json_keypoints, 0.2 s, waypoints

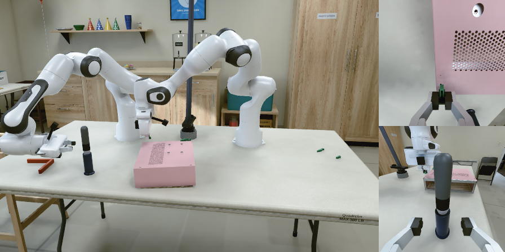R 577 -427 138, -33 94 -9, 94 33 0, 59. L 373 -139 128, 0 3 -100, 98 20 0, 9. Camera 1748 316 617, -94 -17 -29, -17 99 -1
{"right": {"points": [616.5, -539.8, 148.6, 539.8, -439.9, 138.2, 614.6, -413.9, 138.2]}, "left": {"points": [373.5, -143.0, 248.0, 386.9, -136.4, 128.1, 359.0, -142.0, 128.0]}}

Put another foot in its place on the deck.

{"left": {"points": [373.6, -144.2, 240.9, 381.9, -137.4, 121.0, 362.2, -141.2, 121.1]}}
